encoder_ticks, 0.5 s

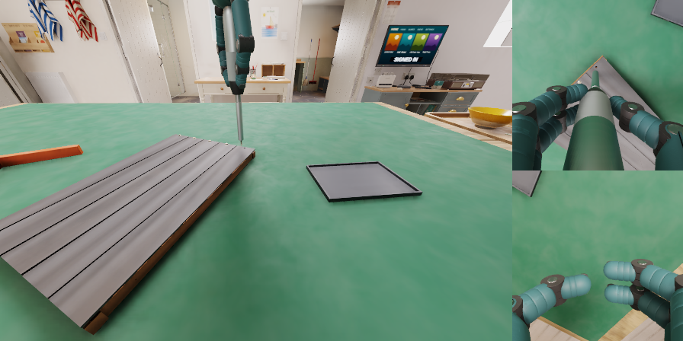R joints 98 111 -70 121 106 -84 84, 397 -399 163, 0 0 -100, 65 -76 0, 11, tips 0 -14 129, 12 13 131, -12 13 131. L joints 112 42 -67 90 -87 96 -86, 512 27 152, -1 -2 -100, -94 -35 2, 19, tips 0 18 145, 12 -17 146, -12 -18 146. Torso joints 390. Base. Camera 186 -1 175, 84 -1 -54, -1 -100 0
3164,3309,1256,3420,3251,1092,3002,11,0,-14,129,12,13,131,-12,13,131,3320,2528,1290,3078,1059,3145,1066,19,0,18,145,12,-17,146,-12,-18,146,390,0,0,2048

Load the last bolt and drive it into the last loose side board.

3164,3309,1256,3421,3251,1092,3002,11,0,-14,129,12,13,131,-12,13,131,3319,2517,1286,3067,1054,3141,1064,4,0,-8,133,12,6,135,-12,7,134,390,0,0,2048
